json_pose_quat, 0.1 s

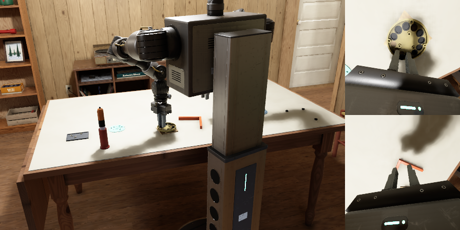R 427 -220 906, 0 0 -100, -100 -9 0, 26. L 425 60 803, 0 0 -100, -95 -31 0, 17. Base. Camera -957 744 1509, 81 -44 -39, -49 -87 -3
{"right": {"position": [0.427, -0.220, 0.906], "rotation": [0.001, -0.739, 0.673, -0.001], "gripper": 0.026}, "left": {"position": [0.425, 0.060, 0.803], "rotation": [0.002, 0.808, -0.589, -0.001], "gripper": 0.017}, "base": [0.000, 0.000, 0.000]}

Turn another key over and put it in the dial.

{"right": {"position": [0.427, -0.220, 0.905]}, "left": {"position": [0.426, 0.060, 0.800], "gripper": 0.011}}
